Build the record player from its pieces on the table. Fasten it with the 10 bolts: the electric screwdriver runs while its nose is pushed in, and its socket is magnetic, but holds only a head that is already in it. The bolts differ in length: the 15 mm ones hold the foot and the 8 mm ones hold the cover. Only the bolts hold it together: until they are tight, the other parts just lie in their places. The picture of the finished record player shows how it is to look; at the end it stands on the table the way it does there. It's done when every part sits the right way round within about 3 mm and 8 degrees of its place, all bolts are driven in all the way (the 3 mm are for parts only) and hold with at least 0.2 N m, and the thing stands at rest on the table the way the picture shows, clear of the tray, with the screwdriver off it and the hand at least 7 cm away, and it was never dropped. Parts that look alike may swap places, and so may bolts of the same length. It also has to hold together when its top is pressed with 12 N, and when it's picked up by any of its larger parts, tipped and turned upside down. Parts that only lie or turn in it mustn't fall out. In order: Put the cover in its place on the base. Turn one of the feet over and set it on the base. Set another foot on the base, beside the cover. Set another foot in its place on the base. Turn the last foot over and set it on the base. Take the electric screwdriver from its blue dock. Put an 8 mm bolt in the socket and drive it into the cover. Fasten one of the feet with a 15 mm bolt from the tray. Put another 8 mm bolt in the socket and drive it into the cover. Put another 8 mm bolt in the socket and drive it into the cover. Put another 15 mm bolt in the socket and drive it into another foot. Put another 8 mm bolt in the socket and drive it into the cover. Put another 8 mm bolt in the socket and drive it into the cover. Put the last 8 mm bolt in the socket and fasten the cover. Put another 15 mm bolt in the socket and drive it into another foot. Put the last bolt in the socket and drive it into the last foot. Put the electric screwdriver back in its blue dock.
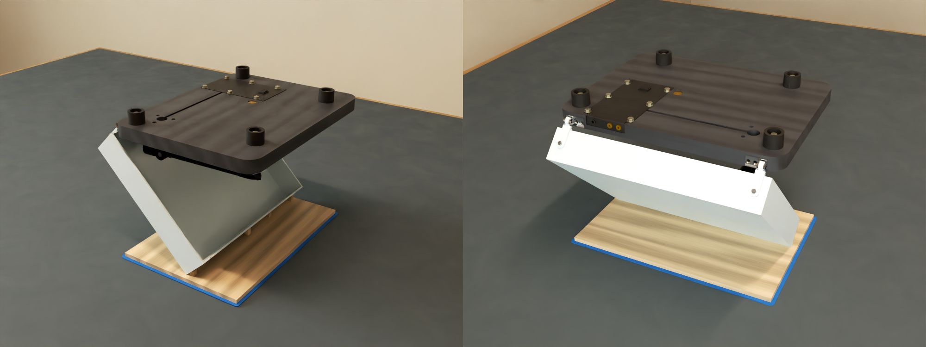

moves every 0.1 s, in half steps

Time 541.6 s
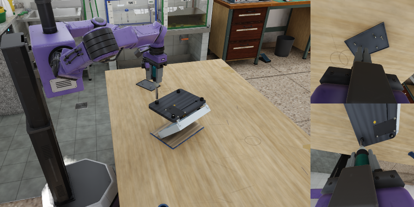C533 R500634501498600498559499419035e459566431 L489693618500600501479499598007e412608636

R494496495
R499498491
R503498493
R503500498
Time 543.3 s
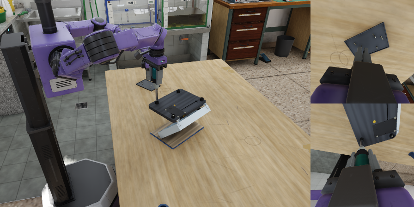C533 R501636500498600498559499419035e459568430 L489693618500600501479499598007e412608636

R498502501
R498502501
R498502501
R500502500
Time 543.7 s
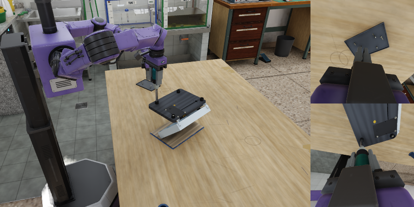C533 R500637500498600498559499419035e459568430 L489693618500600501479499598007e412608636

hold
R500502500
hold
R500498500
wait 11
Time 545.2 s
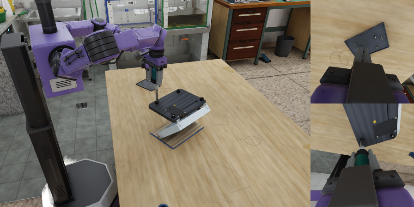C533 R501637500498600498559499419035e459568430 L489693618500600501479499598007e412608636

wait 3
R500500500
hold
R500502500
R498502501
R497500499
hold
R498500497
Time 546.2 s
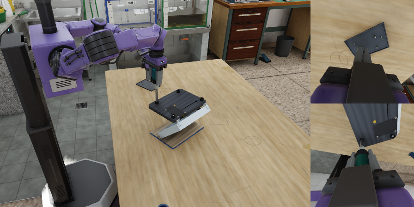C533 R500637500499600498559499419035e459568430 L489693618500600501479499598007e412608636

R499500496
R502500496
R504500499
R504500502
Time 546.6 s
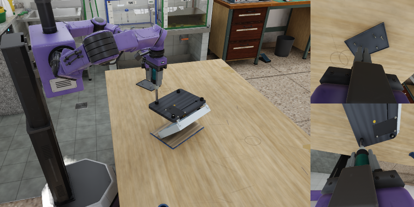C533 R501637500498600498559500419035e459568430 L489693618500600501479499598007e412608636

hold
R499500506
R496500505
R495500503
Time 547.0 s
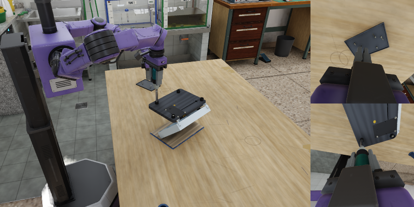C533 R500637500498600497559499419035e459567431 L489693618500600501479499598007e412608636

R497500499
hold
R501500497
R502500499
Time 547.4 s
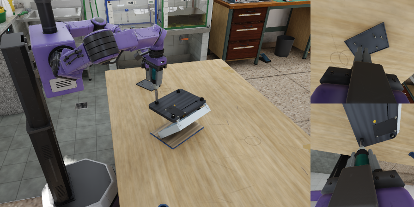C533 R500637500498600497559499419035e459567431 L489693618500600501479499598007e412608636

hold
hold
hold
hold
Re435358600
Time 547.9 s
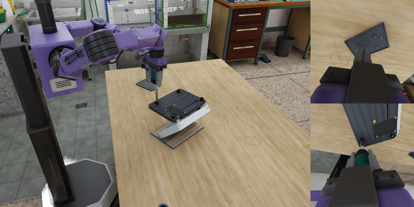C533 R500637500498600497559499419035e459567431 L489693618500600501479499598007e412608636

hold
hold
hold
hold
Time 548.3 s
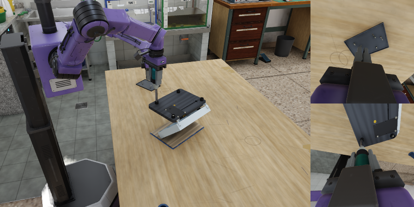C533 R500637500499600497559498419035e451550442 L489693618500600500479500598007e412608636

hold
hold
hold
hold
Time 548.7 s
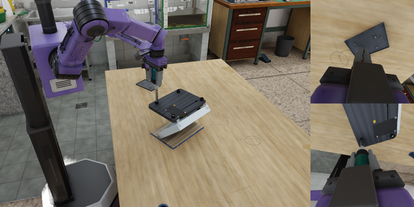C533 R500637500498600498559499419035e451550443 L489693618500600501479499598007e412608636

R498504501
R499506498
R499508498
hold
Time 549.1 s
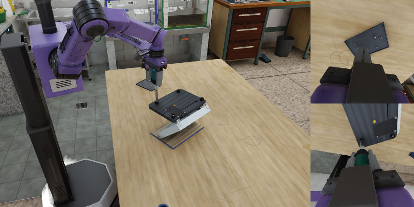C533 R500638500499600498559499419035e451550443 L489692618500600501479499598007e412608636

hold
R500506500
hold
R500508500
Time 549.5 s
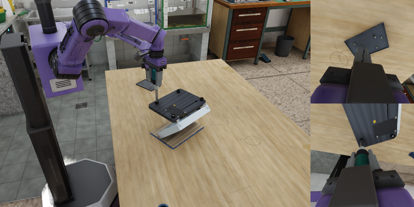C533 R500638500499600497559499419035e451550443 L489693618500600501479499598007e412608636

hold
hold
hold
hold
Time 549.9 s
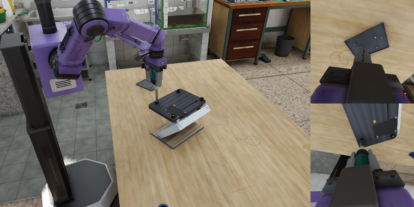C533 R500638500499600497559499419035e451550443 L489693618500600501479499598007e412608636

R499508498
hold
hold
hold
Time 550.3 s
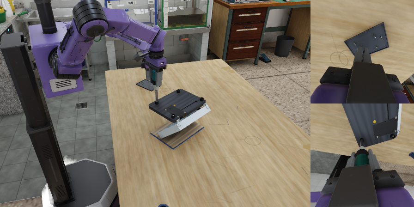C533 R500638500499600498559499419035e451550443 L489693618500600501479499598007e412608636

hold
R500506500
R500508500
hold
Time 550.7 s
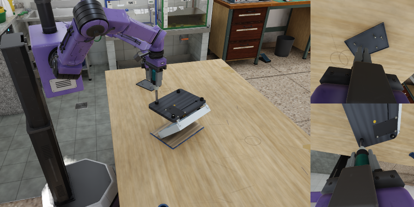C533 R500638500499600498559499419035e451550443 L489693618500600501479499598007e412608636

hold
hold
hold
hold
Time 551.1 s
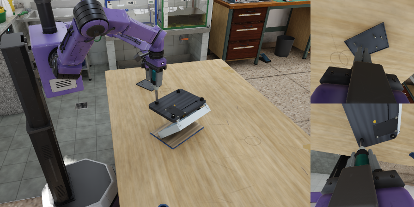C533 R500639500499600497559499419035e451550443 L489693618500600501479499598007e412608636

R499508498
hold
hold
hold
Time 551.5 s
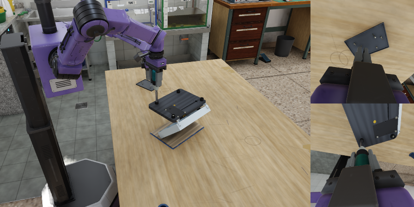C533 R500639500499600498559499419035e451550443 L489693618500600501479499598007e412608636

hold
R500508500
hold
hold
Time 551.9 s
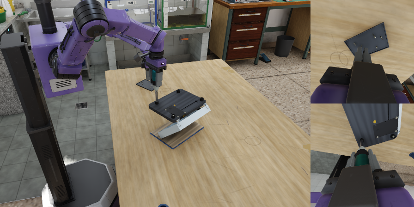C533 R500639500499600498559499419035e451550443 L489693618500600501479499598007e412608636

hold
hold
hold
hold
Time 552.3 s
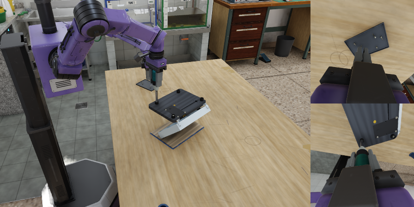C533 R500639500499600497559499419035e451550443 L489693618500600501479499598007e412608636

R499508498
hold
hold
hold
